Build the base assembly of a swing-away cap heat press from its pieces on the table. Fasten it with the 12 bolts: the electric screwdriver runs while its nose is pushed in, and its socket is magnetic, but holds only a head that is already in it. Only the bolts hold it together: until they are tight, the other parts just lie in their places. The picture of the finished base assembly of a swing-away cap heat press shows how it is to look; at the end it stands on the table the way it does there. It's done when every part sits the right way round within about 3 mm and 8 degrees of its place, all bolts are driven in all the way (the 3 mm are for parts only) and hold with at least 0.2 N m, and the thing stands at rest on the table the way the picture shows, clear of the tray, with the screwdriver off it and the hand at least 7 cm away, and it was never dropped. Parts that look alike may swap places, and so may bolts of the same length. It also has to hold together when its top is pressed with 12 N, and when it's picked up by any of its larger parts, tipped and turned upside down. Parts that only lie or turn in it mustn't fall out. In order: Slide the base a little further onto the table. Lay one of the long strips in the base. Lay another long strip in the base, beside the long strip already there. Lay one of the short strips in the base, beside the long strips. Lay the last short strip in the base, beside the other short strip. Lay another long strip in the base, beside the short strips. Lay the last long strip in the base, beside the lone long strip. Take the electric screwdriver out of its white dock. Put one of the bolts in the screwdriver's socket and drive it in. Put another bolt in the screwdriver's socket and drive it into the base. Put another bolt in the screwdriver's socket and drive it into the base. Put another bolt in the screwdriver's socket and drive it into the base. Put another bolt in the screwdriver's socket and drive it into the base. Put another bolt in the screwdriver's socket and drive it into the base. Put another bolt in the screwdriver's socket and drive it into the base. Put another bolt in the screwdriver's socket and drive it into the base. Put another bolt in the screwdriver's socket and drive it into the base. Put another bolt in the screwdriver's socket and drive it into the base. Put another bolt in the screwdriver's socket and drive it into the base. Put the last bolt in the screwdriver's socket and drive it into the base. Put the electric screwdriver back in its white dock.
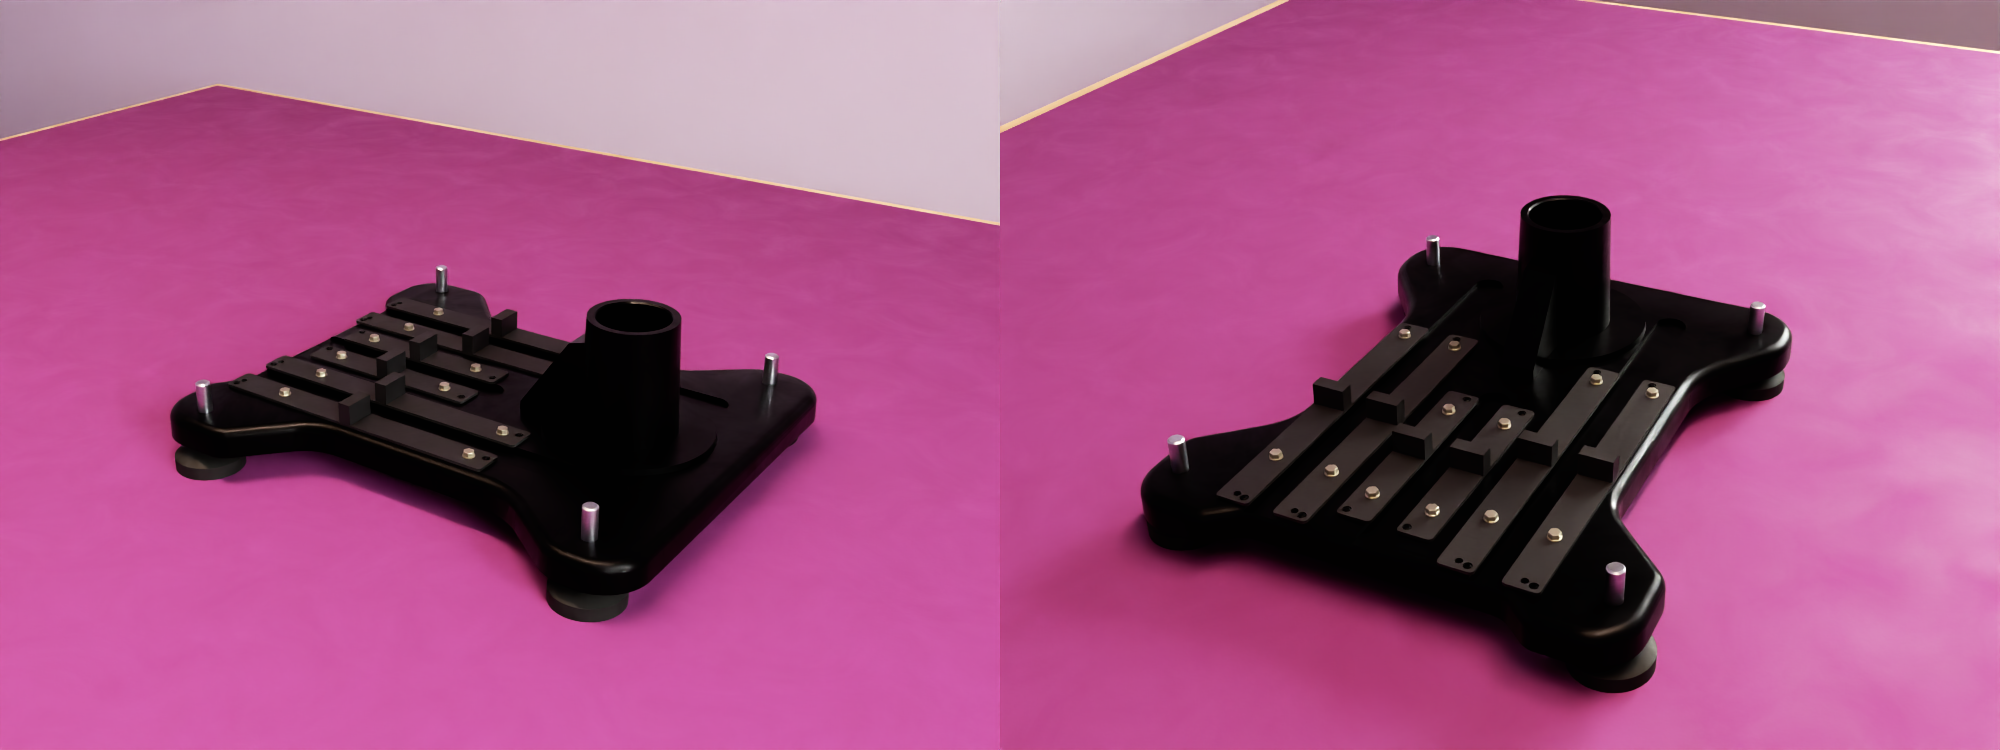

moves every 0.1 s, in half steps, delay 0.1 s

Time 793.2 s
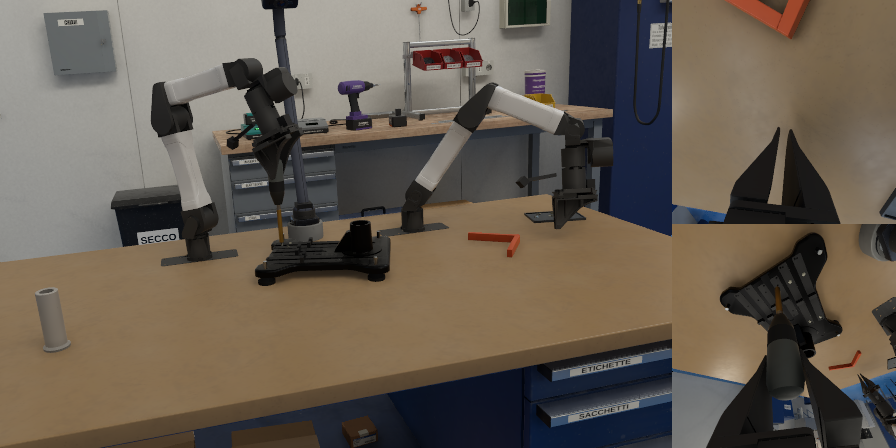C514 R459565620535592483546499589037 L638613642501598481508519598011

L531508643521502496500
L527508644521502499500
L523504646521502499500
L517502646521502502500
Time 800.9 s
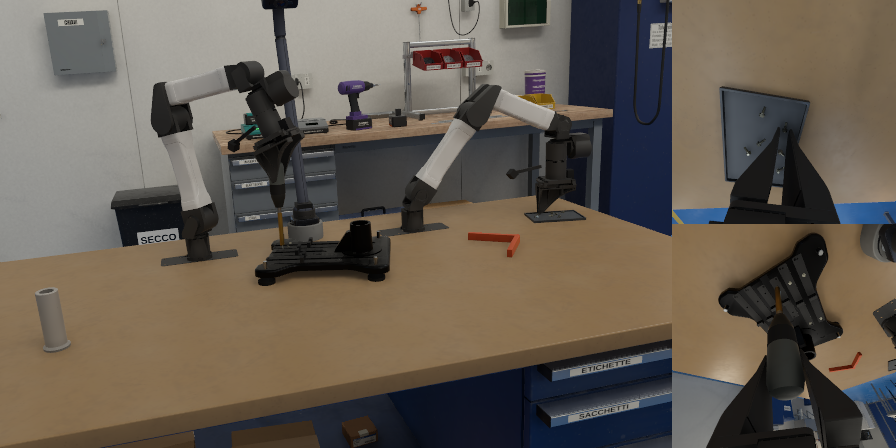C514 R459567620535592483546499589037 L644617696503600501498499600011

R514500494 L500508503
R513500496 L503504503
R511500497
hold
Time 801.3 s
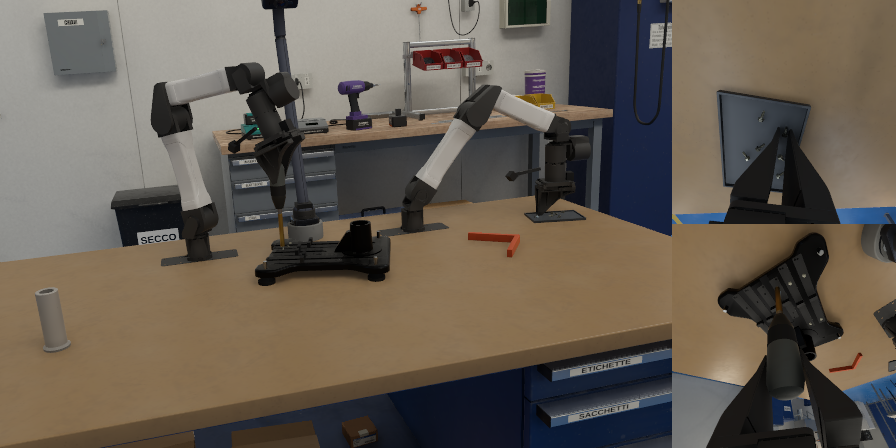C514 R460568620534592483546499589037 L644618696503600501498499600011

hold
R513498496
hold
hold
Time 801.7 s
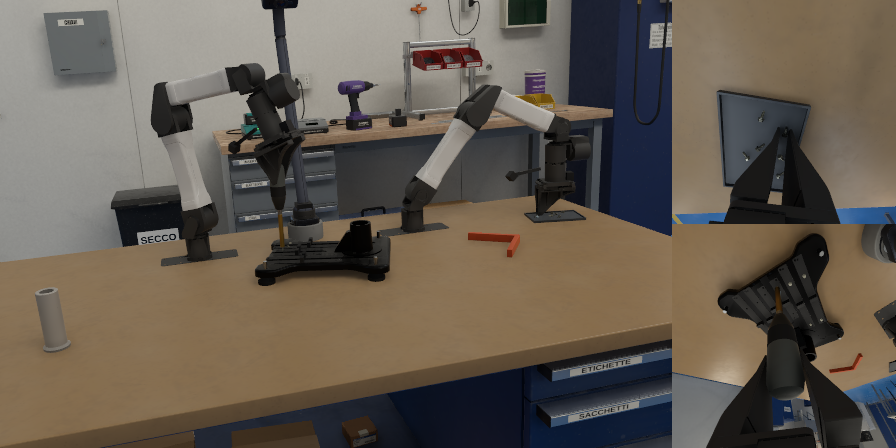C514 R460568620534592483546499589037 L644618696503600501498499600011

hold
R514498494
R514498494496498493500
hold
hold
R516496493
hold
R518496493
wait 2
R518496493
hold
R517496492497500491500
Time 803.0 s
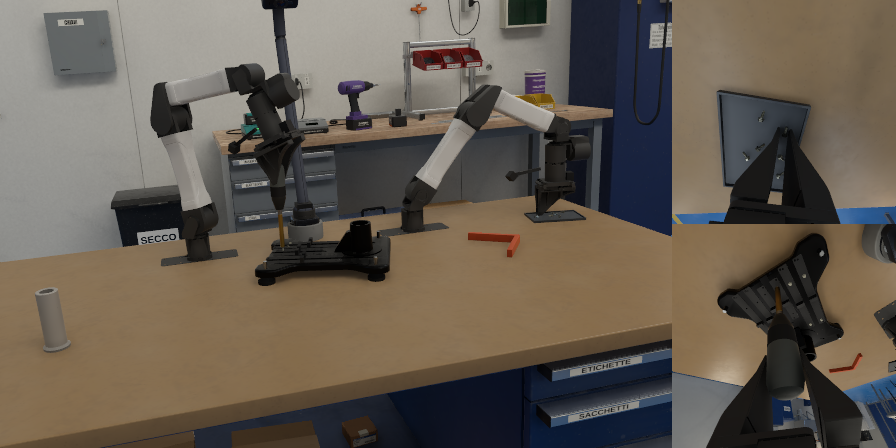C514 R460568620534592483546499589037 L644618696503600501498499600011

R517496492
R518496490
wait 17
L503502503500500500500
hold
hold
hold
hold
hold
hold
hold
hold
hold
hold
hold
hold
R518496493 L501502501500500500489
R514498494
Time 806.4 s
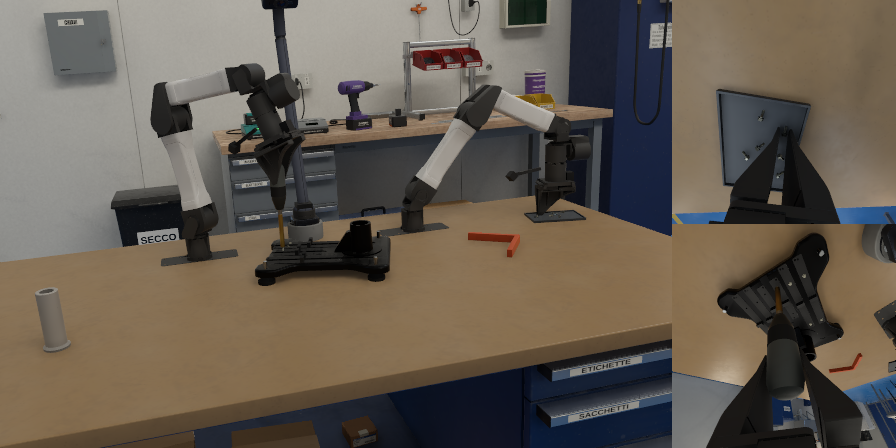C514 R460568620534592483546499589037 L644618697503600501498499600006

R513498496497498494500
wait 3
R514500494
hold
R514502494
hold
hold
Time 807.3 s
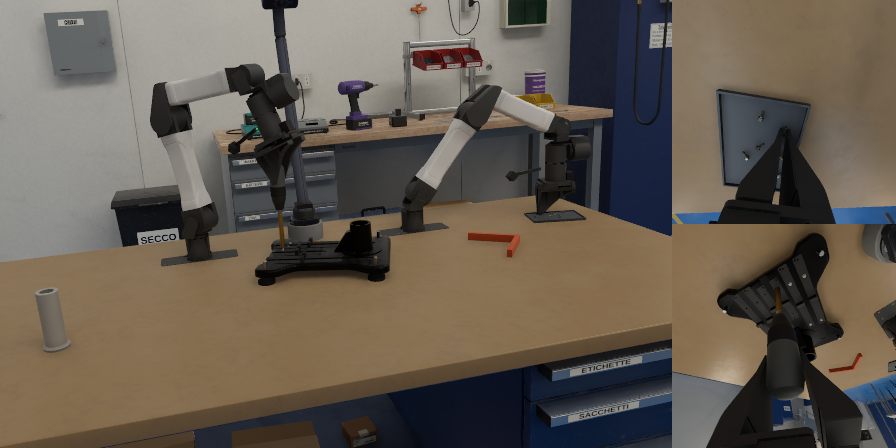C514 R460568620535592483546499589037 L644618697503600501498499600006

hold
hold
hold
hold
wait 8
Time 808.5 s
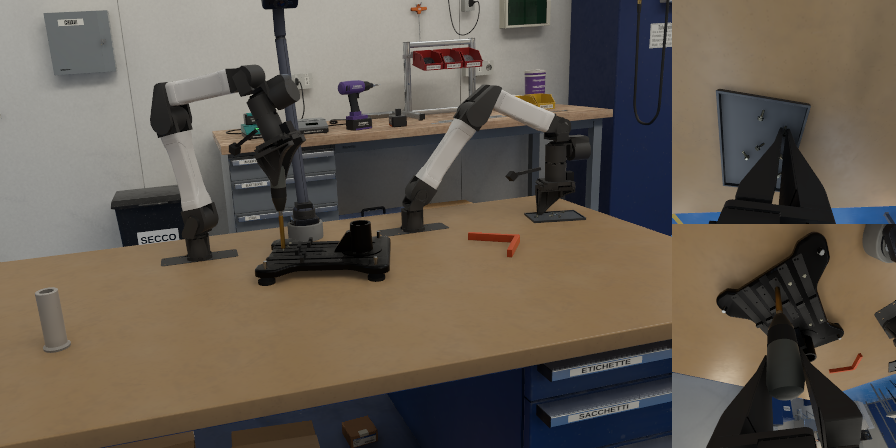C514 R460569620535592483546499589037 L644618697503600501498499600006

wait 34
R509496497 L497492497500494500500
R507498499 L496482493499484501500
R504502499499500496500 L499478490499458501500
R500508500 L501476490499432499500
R499512501499502499500 L504484493499410499500
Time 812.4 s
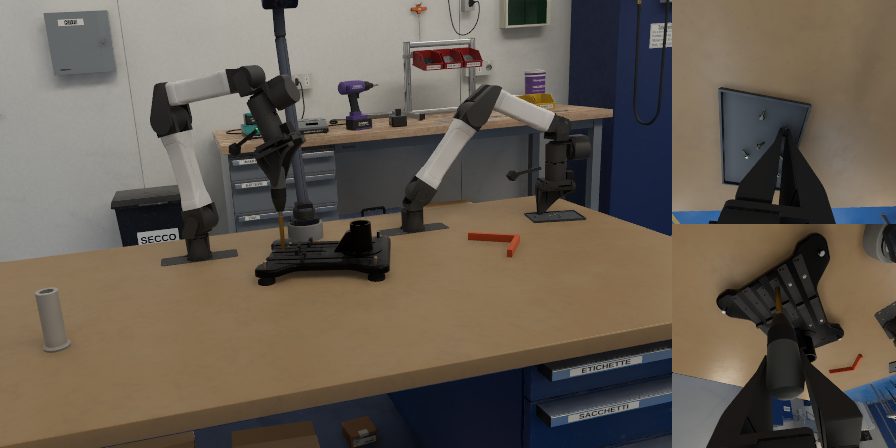C514 R460569620535592483546499589037 L644616696503600501491499600006

R497516503500502500500 L507492496500396497500
R497516503503502503500 L513496499499392496500
R496516501 L513498502499390496500
L514498503500392494500
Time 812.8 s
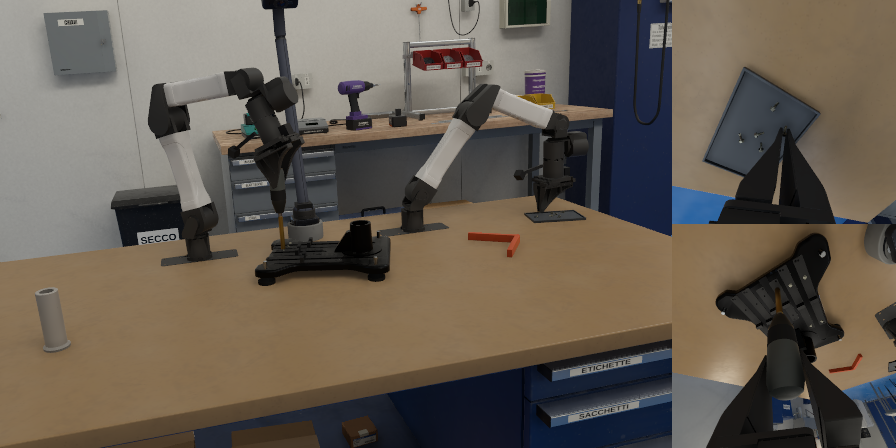C514 R459570620536592482546499589037 L644615696503600501450500586006

L516496504500392494500
L517496506500392494500
L517494509500392494500
L517496509500392494500
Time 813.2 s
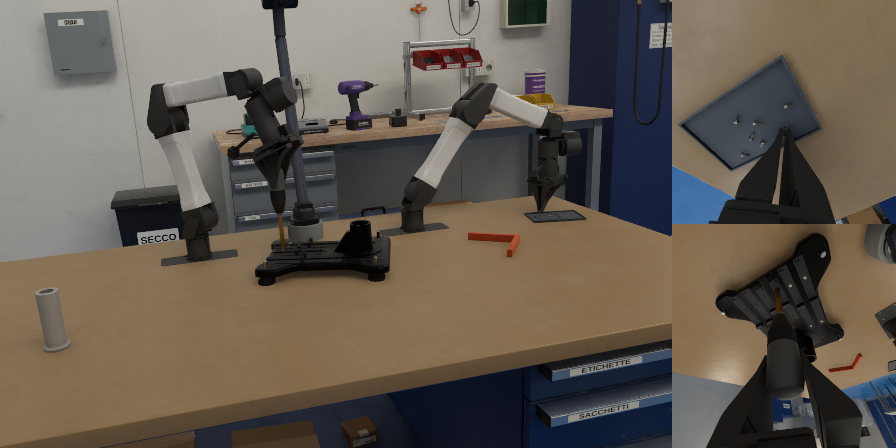C514 R459571620536592482546499589037 L645615696503600502416502554006

L514496509499392496500
L514496509499392496500
L513498510497392494500
L511498511499396493500
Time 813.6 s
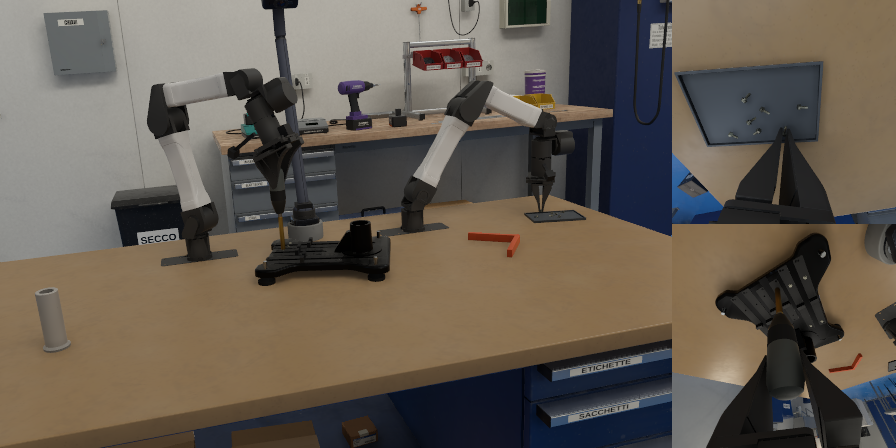C514 R459571620536592482546499589037 L645615697503600503401502510006

L511500511499404493500
L508504509500424494500
L507512507501446496500
L501516504501470499500
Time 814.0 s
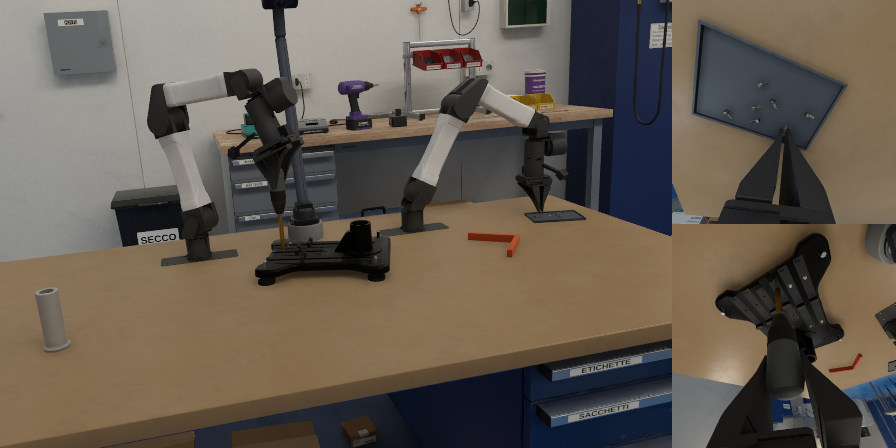C514 R459571620536592482546499589037 L645615698503600503405503470006

L497518503501488501500
L499512501
L500508503
L500506503501502499500
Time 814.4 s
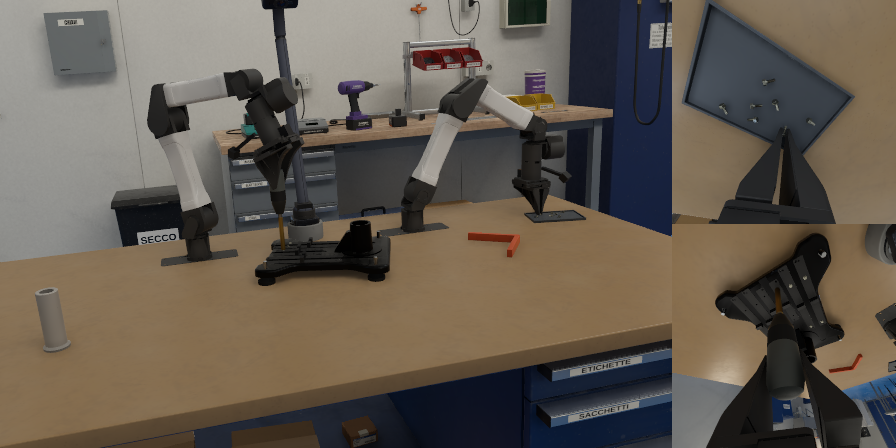C514 R459571620536592482546499589037 L644617698502600503407502462006

hold
hold
hold
hold
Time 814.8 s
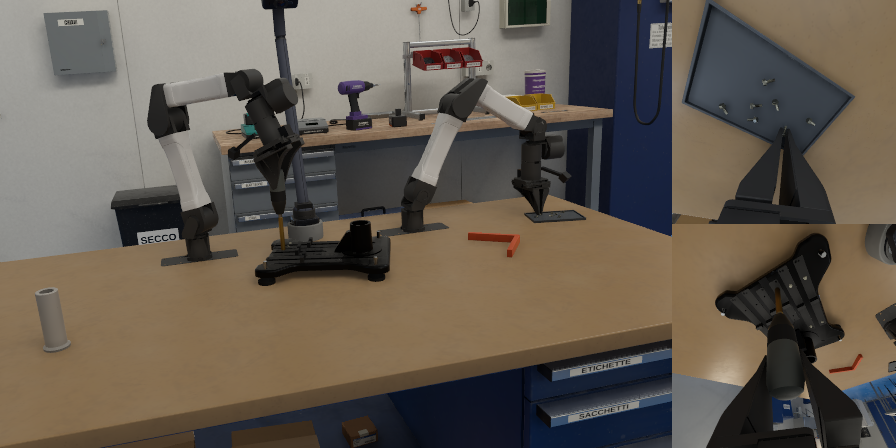C514 R459571620536592482546499589037 L644618698502600502407503462006

hold
hold
hold
hold
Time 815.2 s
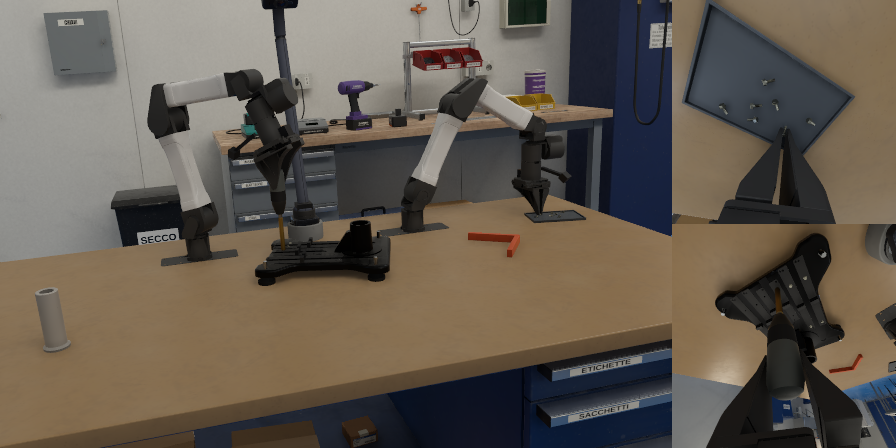C514 R459571620536592482546499589037 L644618698502600502407503462006

hold
hold
hold
hold
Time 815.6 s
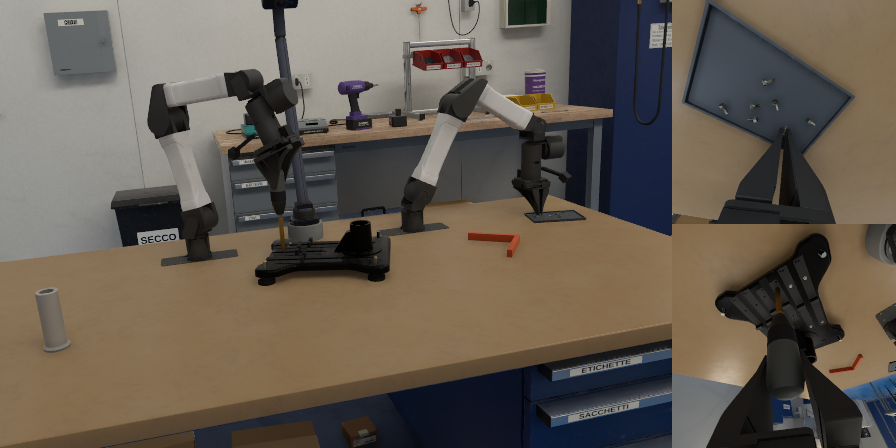C514 R459571620535592482546499589037 L644618698502600502407503462006

hold
hold
hold
hold
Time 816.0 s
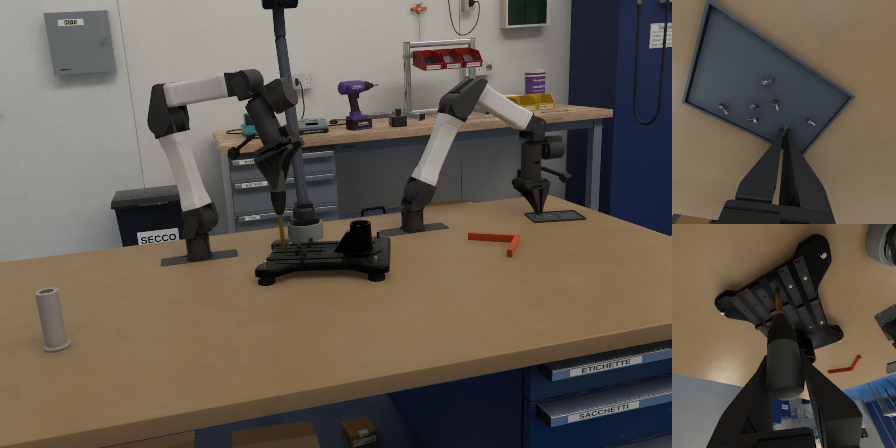C514 R459571620536592483545499589037 L644618698502600502407503462006

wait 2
R497504503501504504500 L501504504501500501514
R493490499500506503500 L501504504501500501506
R494470491497512500500
R507450476487526493500
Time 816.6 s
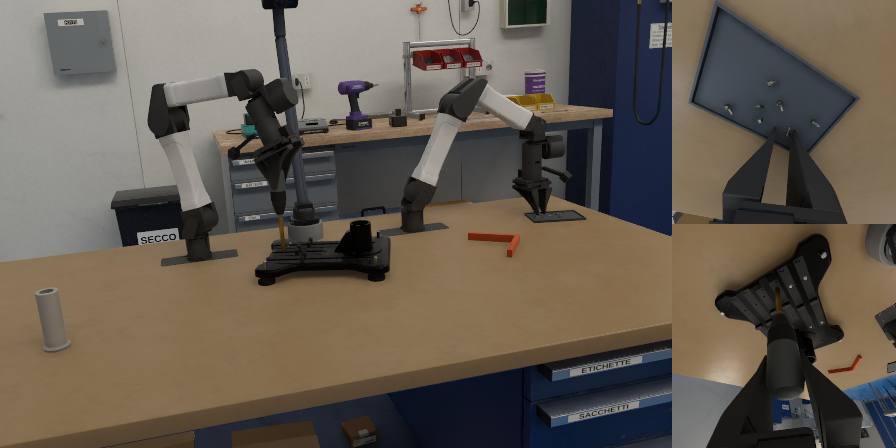C514 R459570620536592482545499589037 L645618698503600502407503462012

R524436459478542480500
R543426441468558464500
R559420428464570452500
R568410421461574440500
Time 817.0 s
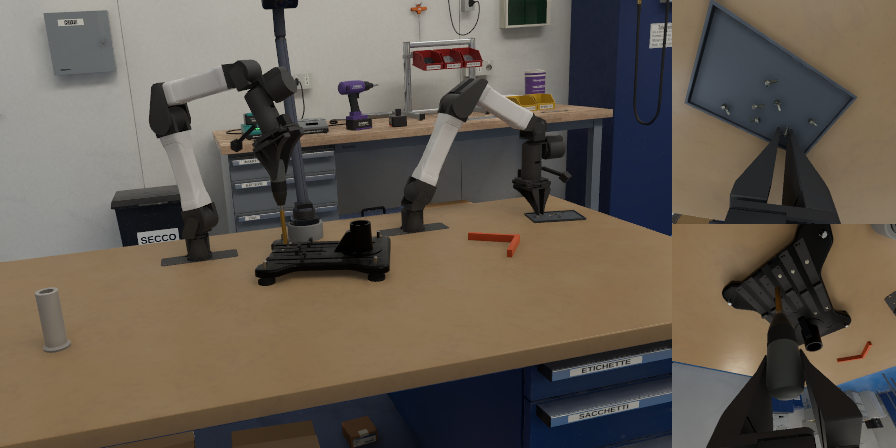C514 R462562616538586467561503579037 L645618698502600502407503462012

R576400417462574430500
R574402421465572425500
R570408426468570422500
R563418435472566421500
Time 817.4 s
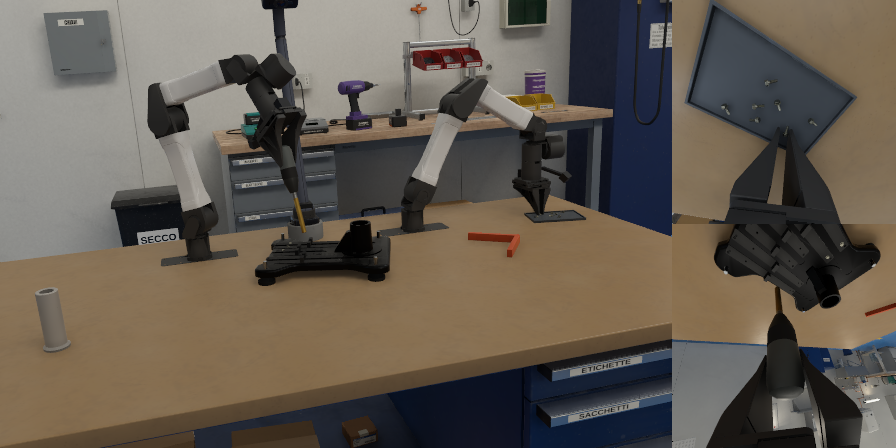C514 R469553608545571446580496560037 L645617698502600502407503462012

R554428441475562423500
R544436451479552428500
R537444461482544436500
R526458475485530450500
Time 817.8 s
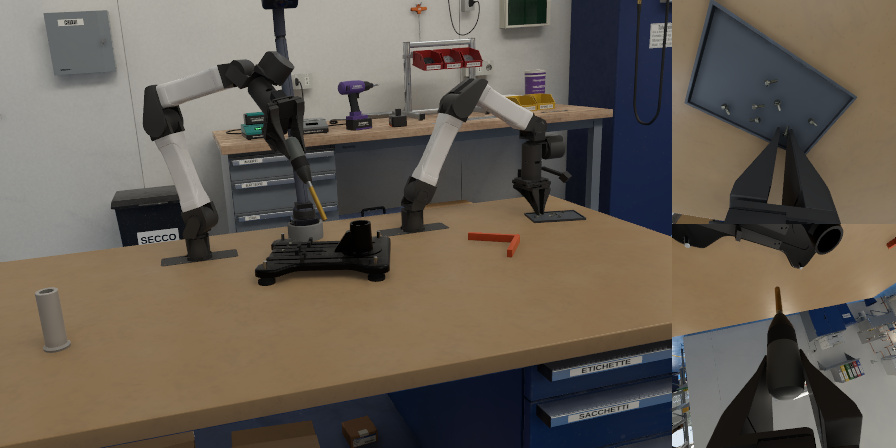C514 R474549603546554430589479541037 L645617698502600502407503462012

R518472487489516466500
R510482493492506480500
R506488497496500490500
R507486496
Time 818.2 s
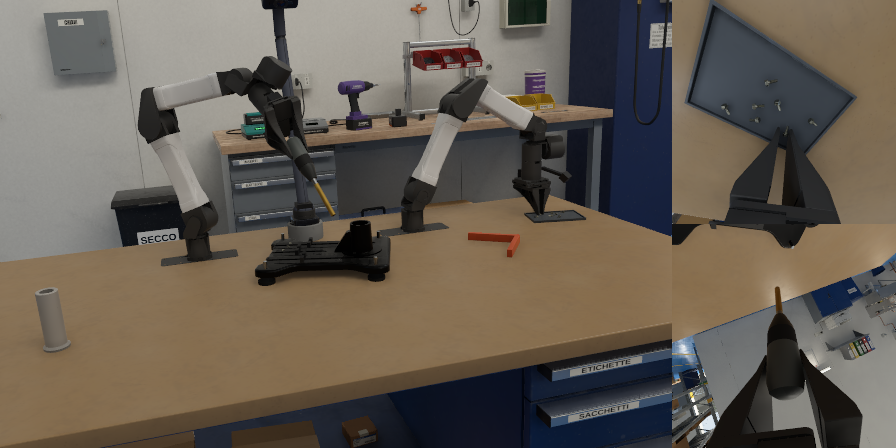C514 R474549603546548425589471536037 L645617698502600502407503462012

hold
hold
hold
hold
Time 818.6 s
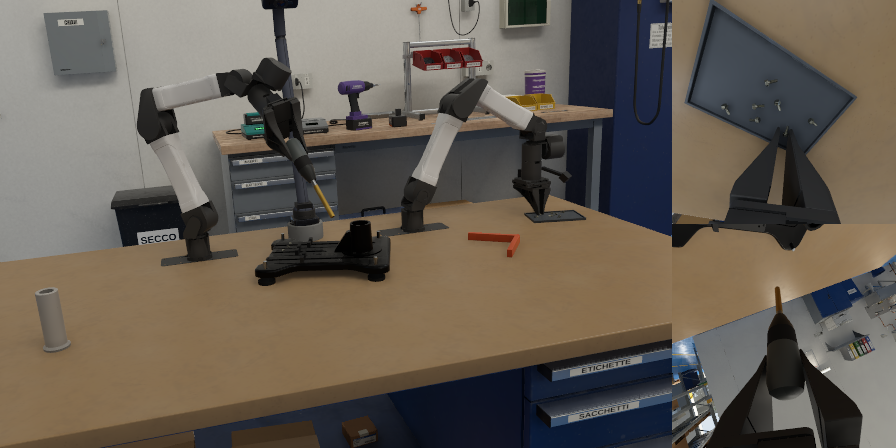C514 R474550603546549425589472536037 L645617698502600502407503462012

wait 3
L496502499501504501500
L490490493500516503500
L483476486500532503500
L478470480499552501500
L472470477499570501500
L468476476499584501500
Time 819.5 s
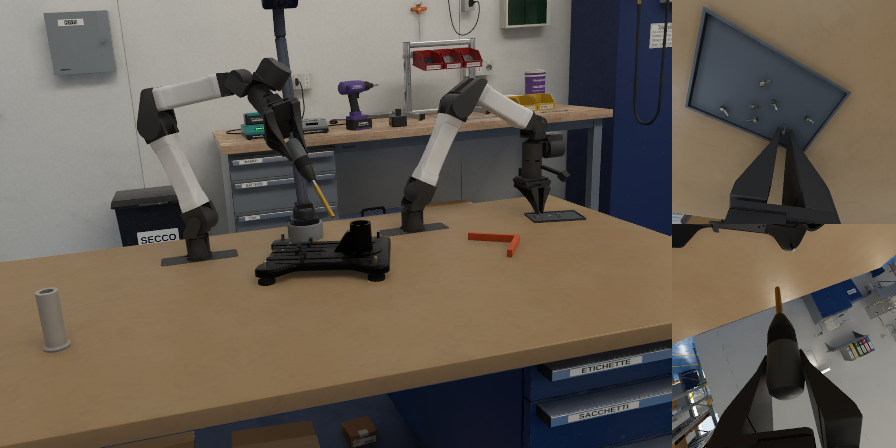C514 R474550603546549425589472536037 L644615696503600502404503474012

L468482476499590501500
L469482480497594500500
L470484484497594500500
L472482488497592500500
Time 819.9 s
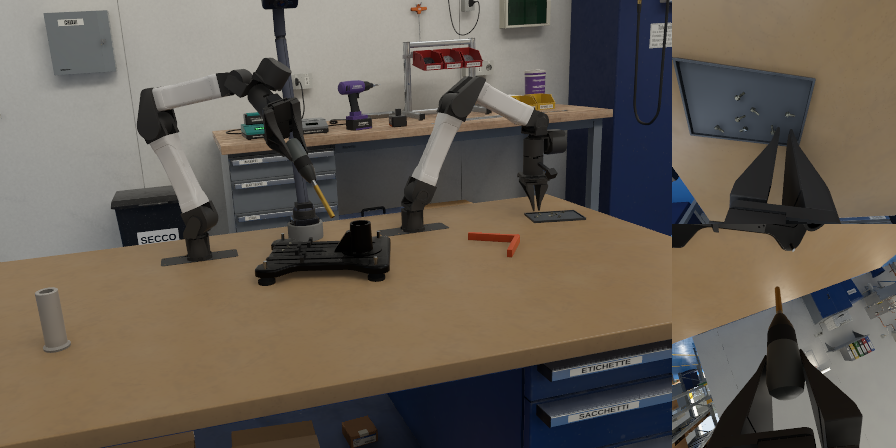C514 R474550603546549425589472536037 L640613693503600501401503511012

R510480496 L472482488497592500497
L472484491497590500500
L473484493497590500500
L475486497499590499500
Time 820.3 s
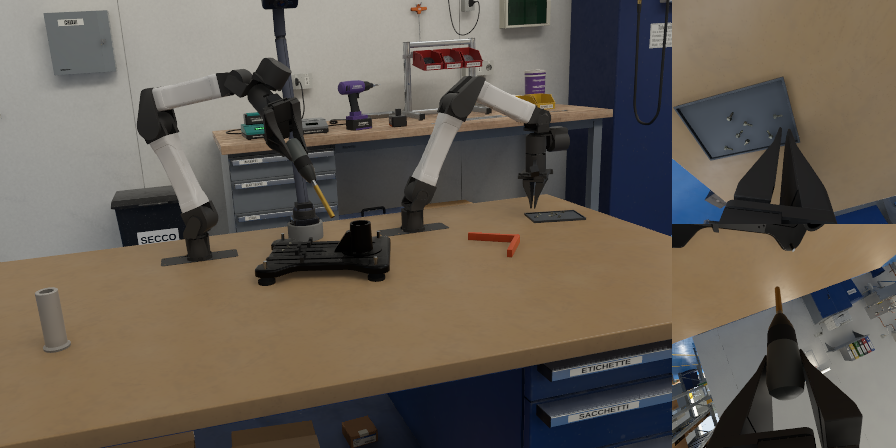C514 R474550603546549426589471536037 L637611692503600500413503549007

L479486501499592499500
L480486503499592499500
L486486506499592499500
L489486506500592497500
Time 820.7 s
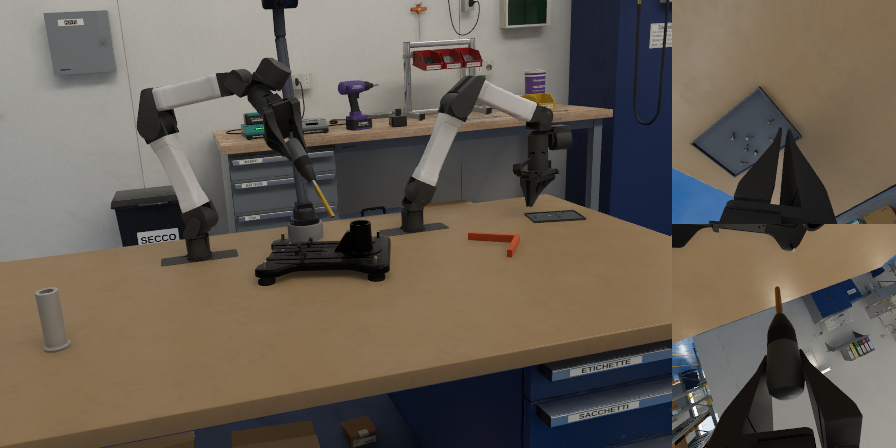C514 R474550603546549426589471536037 L635609692504600499439503579007

L491490508500590497500
L497498508500590497500
L503506511500590497500
L506512511499590496500
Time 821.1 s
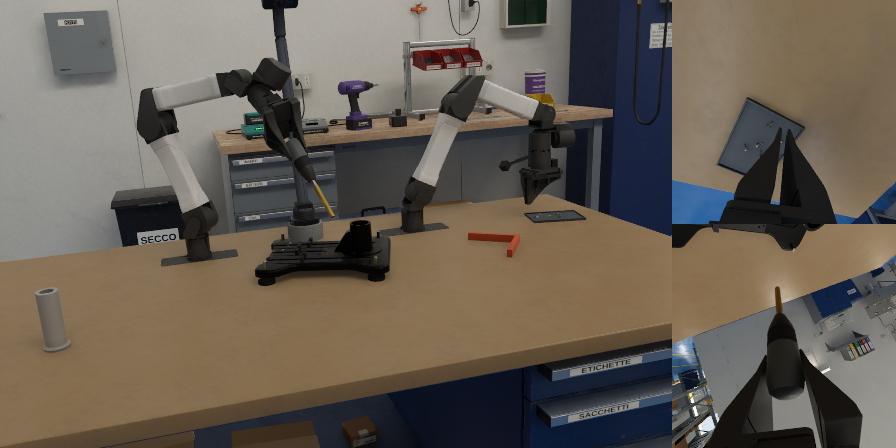C514 R474550603546549426589471536037 L634608693504600498474503596007

L508516511500590497500
L511516511499590496500
L515514510499592496500
L518514510500592494500
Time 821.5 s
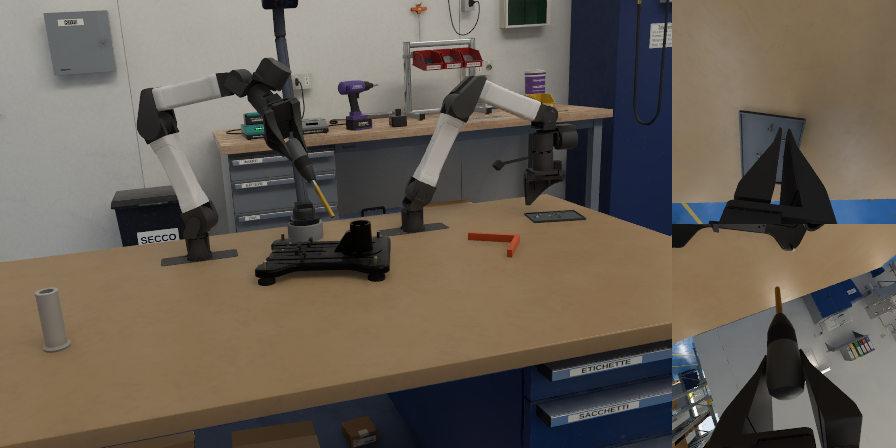C514 R474550603546549426589471536037 L635610694504600496513503599007

L520512509500592494500
L521512507500590494500
L524512504499590493500
L528512503499590493500
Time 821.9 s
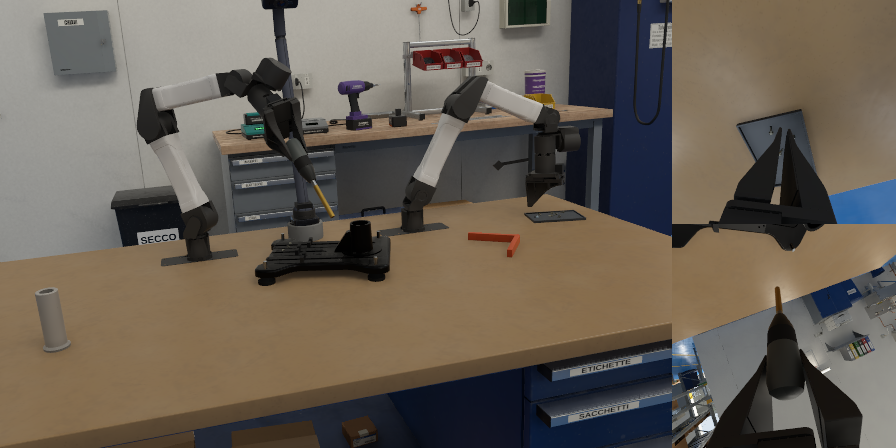C514 R474550603546549426589472536037 L637611695504600495550502586007

L531514500499590493500
L533514499499588493500
L533514496500584494500
L531512492500576494500
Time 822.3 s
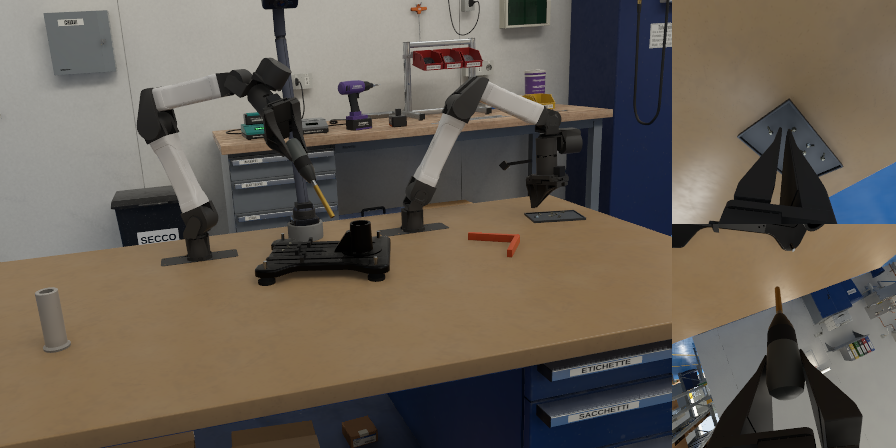C514 R474550603546549426589472536037 L640612695504600494579500561007

L530510490500566494500
L524512490499550496500
L517514492499536496500
L510516493499522499500
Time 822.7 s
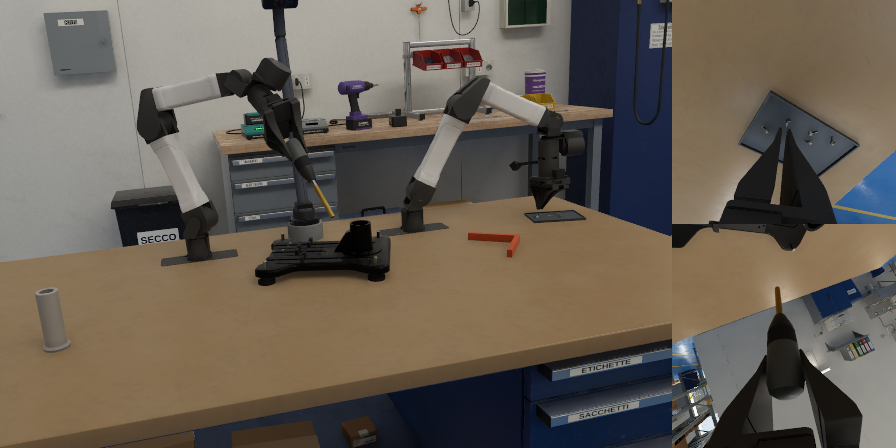C514 R474550603546549426589472536037 L643613694504600493593499536007

L504516493
L504512493497506500500
hold
hold
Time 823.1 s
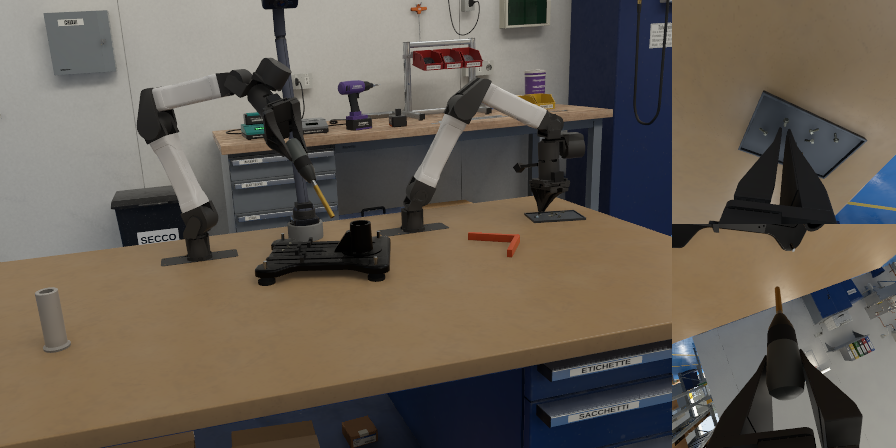C514 R474550603546549426589472536037 L644615694504600493595499530007

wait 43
L506502497500500497500
L507502499
L507504499
L507506499501500496500
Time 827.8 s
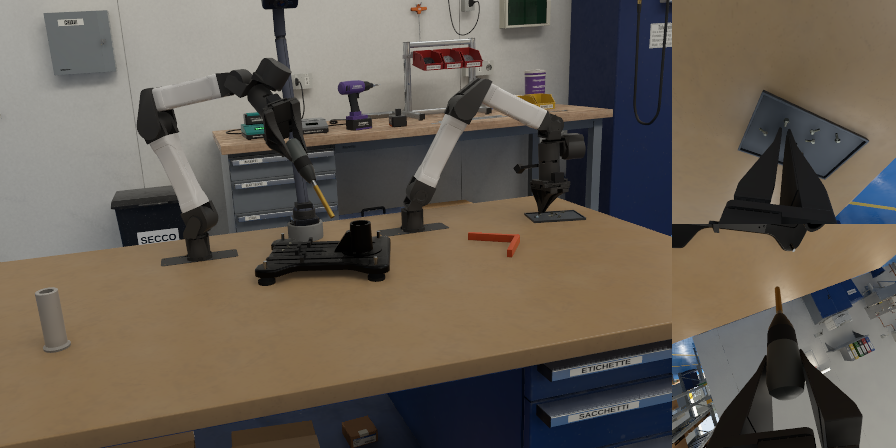C514 R474550603546549426589472536037 L644615694504600492595498530007

L507510499
L504514499
L503512500500500497500
L501512501
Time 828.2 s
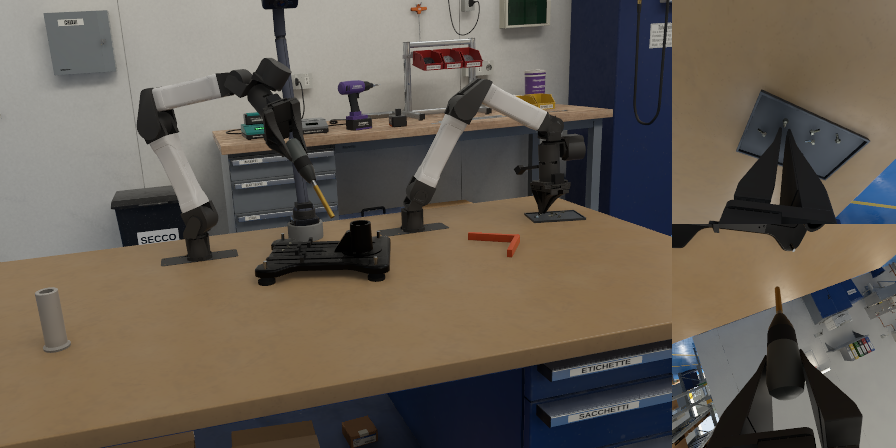C514 R474550603546549426589472536037 L644617693505600493595498530007

L501508501
hold
hold
hold
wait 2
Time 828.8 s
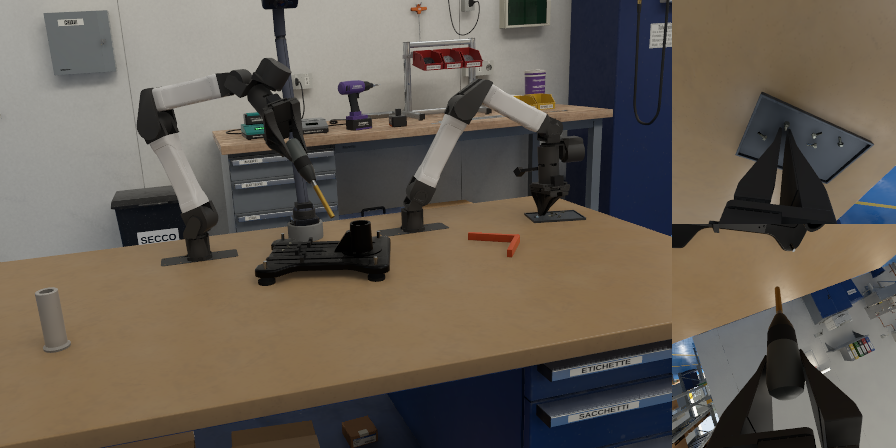C514 R474550603546549426589472536037 L644618694505600493595498530007

hold
hold
hold
hold
hold
hold
hold
hold
hold
hold
hold
hold
L503502500500500500493
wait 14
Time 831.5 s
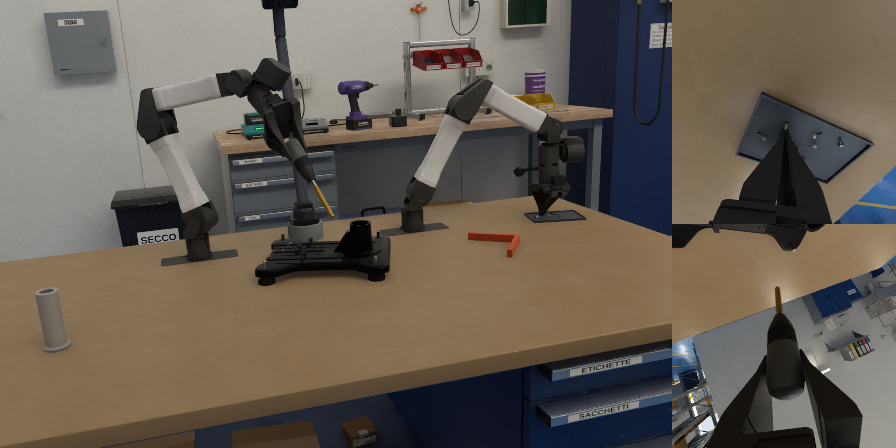C514 R474550603546549426589472536037 L644618694505600493595498530001

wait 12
L497490494499496501500
L490474487497492503500
L488464462493482504500
L489462429487474504500
L491472394482470504500
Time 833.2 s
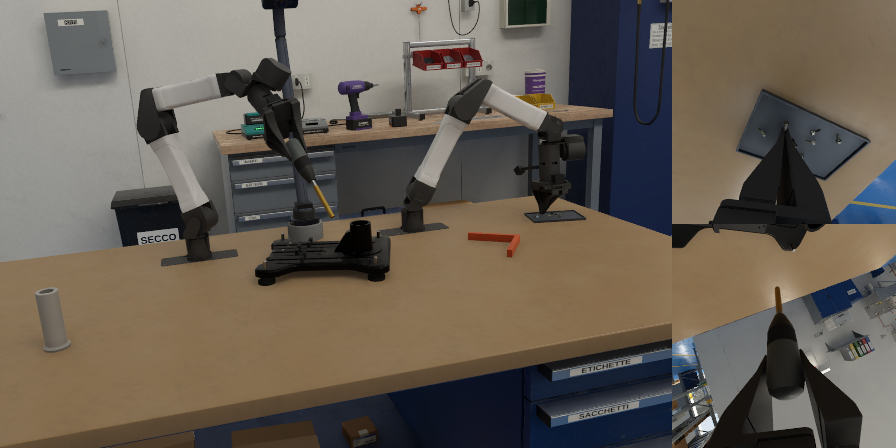C514 R474550603546549426589472536037 L644614690505600492594498534001

L490488367477466503500
L483498351475466505500
L474500346476468507500
L469500346476470510500
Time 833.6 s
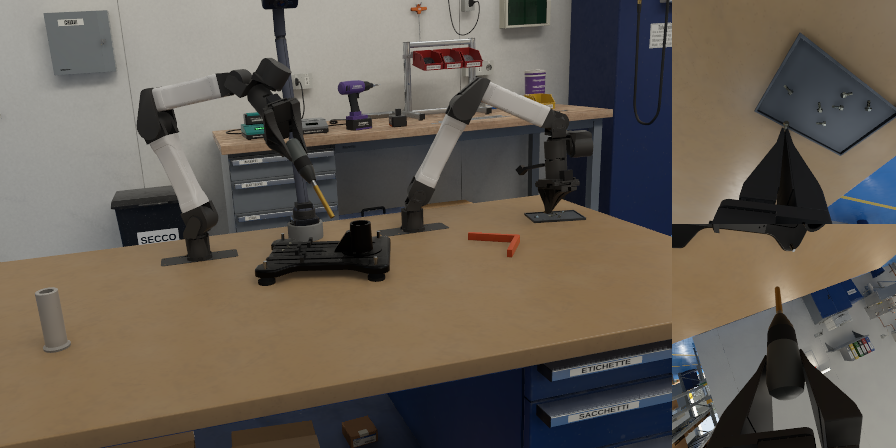C514 R474550603546549426589472536037 L643613674505599484591502542001

L459498347477470511500
L454496351479472513500
L450498355479472515500
L443494360480472517500
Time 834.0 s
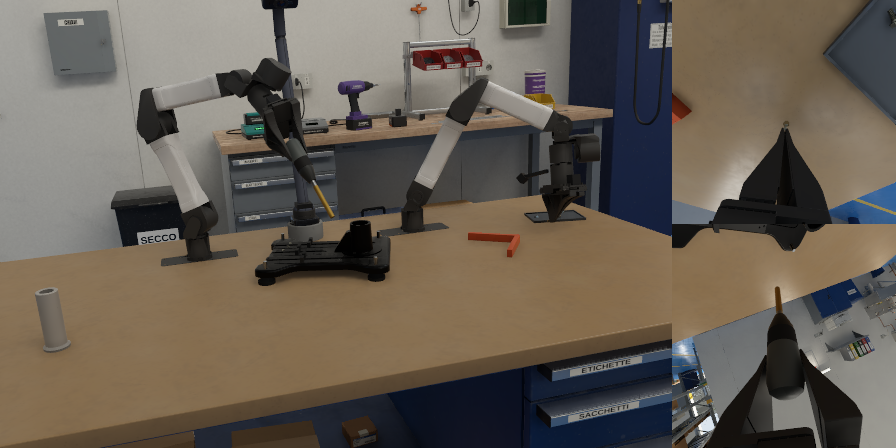C514 R474550603546549426589472536037 L637613652501597476586511550001

L436492364481472521500
L429488368483472522500
L423484371484474524500
L420482374486474525500
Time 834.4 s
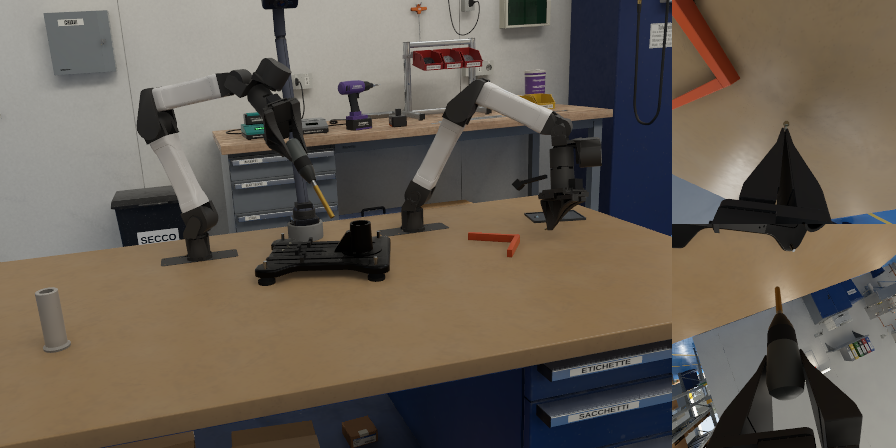C514 R474550603546549426589472536037 L626612630494595468579524556001

L416480375486474525500
L412480379488476528500
L405480383490476530500
L396478389491476531500
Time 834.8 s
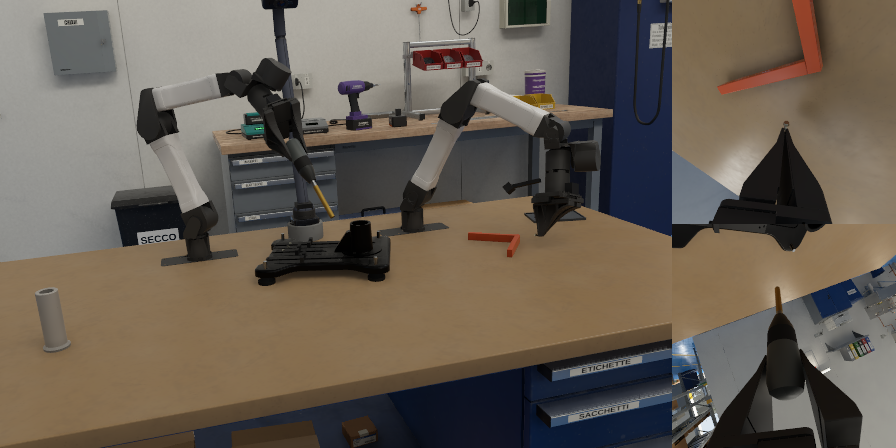C514 R474550603546549426589472536037 L615611615487592464573533560001

L388480395493478532500
L381478402494478534500
L378476407497478534500
L378474410498478535500
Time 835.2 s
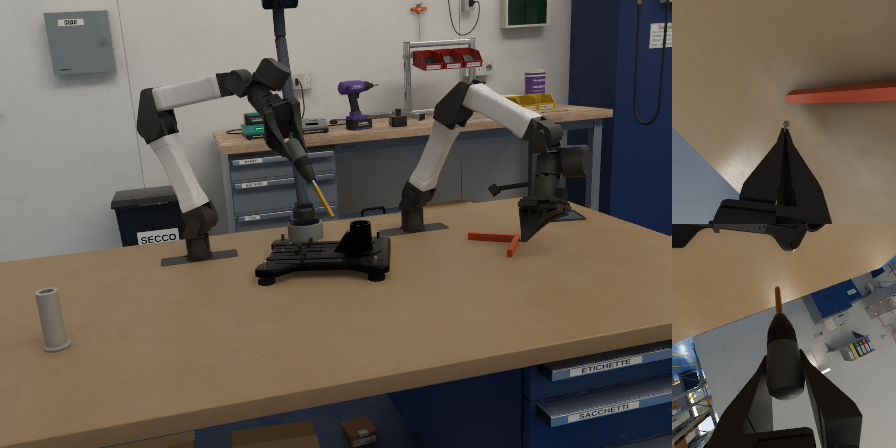C514 R474550603546549426589472536037 L598609600477589461564544563001

L376472414501478535500
L373470417503480537500
L368468423507480538500
L365464428510482538500
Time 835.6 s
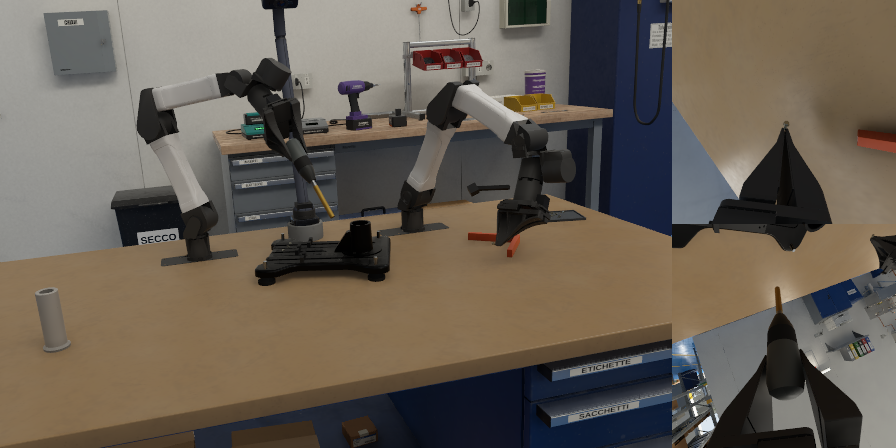C514 R474550603546549426589472536037 L580606589466585460553552567001

L363460433511482540500
L362460442514482540500
L356464454517484540500
L353466465520484540500
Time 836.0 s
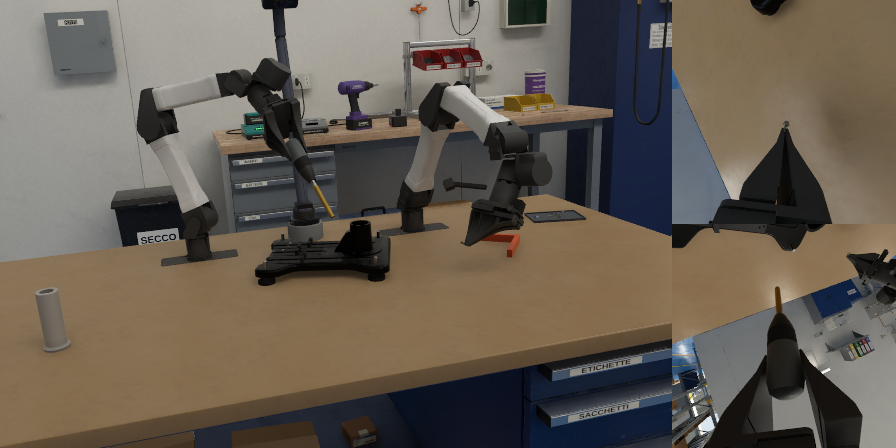C514 R474550603546549426589472536037 L557601579453580464540556573001

L353466473522486540500
L352464481525486537500
L353460485525486537500
L356458488529488536500
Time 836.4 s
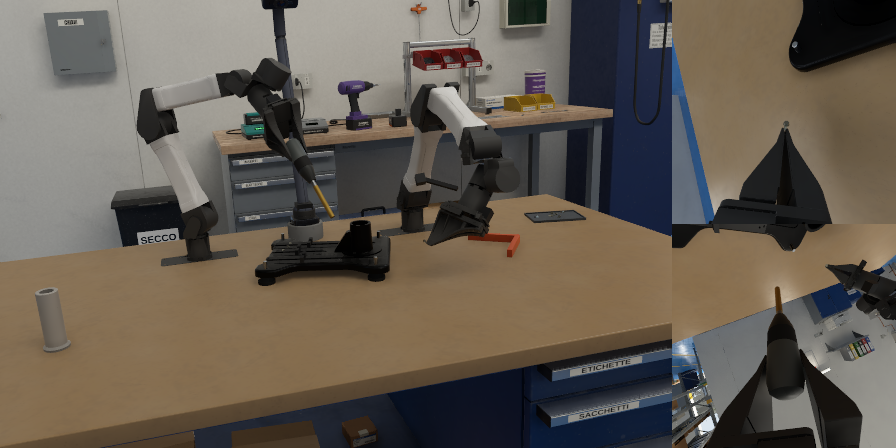C514 R474550603546549426589472536037 L538598577443576470530554579001

L360456495532488536500
L364456502534490534500
L366458509535492533500
L373462516534496529500
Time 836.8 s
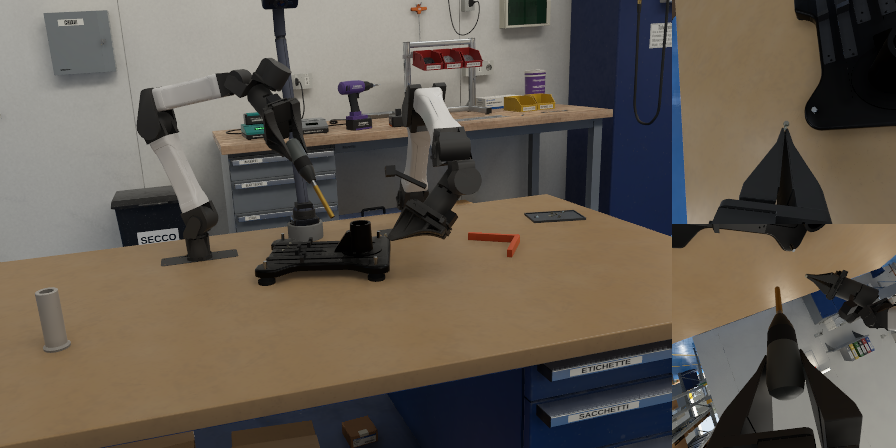C514 R474550603546549426589472536037 L517593577433571479522546586001

L380468520531498523500
L399470523524500516500
L422472526517502509500
L449474522508502506500
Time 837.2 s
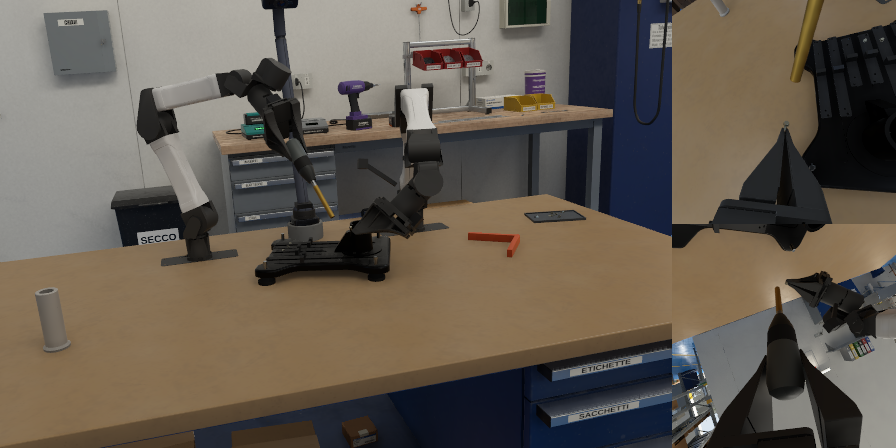C514 R474550603546549426589472536037 L498589582426567490519535592001

L470478518503502503500
hold
hold
hold
